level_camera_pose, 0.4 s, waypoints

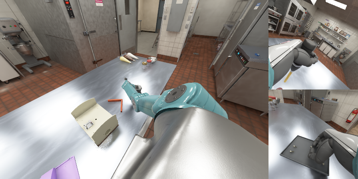R 25 619 697, -8 86 50, 99 0 16, 2, tips 17 34 106, 18 59 108, 6 43 74. L -661 292 -137, -37 25 89, 93 4 37, 0, tips 15 -43 123, 21 -48 125, 5 -41 122. Base. Head -59 41. Camera 623, 0 66 75, 100 0 0
R506655424492586550599500516002t500500500i500500500m500500500 L335573216463525589593504537000t500500500i500500500m500500500 B500500500 E500500

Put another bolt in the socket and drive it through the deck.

Rt500500499i500501500 L335573216463525589593504537001t510470484i497534477m501508494
